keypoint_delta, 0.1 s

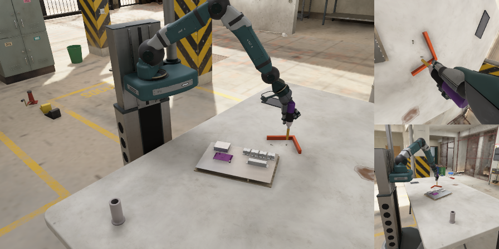R 464 655 1213, 52 52 -68, 32 62 72, 0, tips 71 93 78, 22 51 86, 5 42 73. Base. Camera 815, -2 48 88, 100 4 0

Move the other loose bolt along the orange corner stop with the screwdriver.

R503505507503501503502501503t494502502i500498494m500501494 B500500500
